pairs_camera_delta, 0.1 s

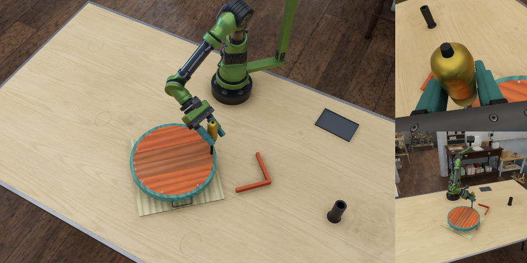R 61 20 1513, 62 78 7, -70 59 -40, 40. Camera 1468, -1 -56 -83

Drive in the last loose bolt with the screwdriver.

position x=+0 y=+3 z=+5 rotation rx=+0.2 ry=-0.1 rz=+0.0 grip=-40
